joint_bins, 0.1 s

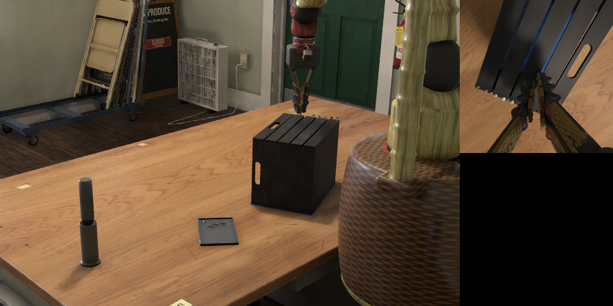R joints 21 13 36 90 1 41 18, 546 -192 249, -1 1 -100, 63 78 0, 4. Torso joints 311. Base. Camera -643 1264 778, 67 -66 -34, -70 -72 1

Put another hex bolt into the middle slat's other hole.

132 134 126 122 129 131 116 0 128 128 128 128
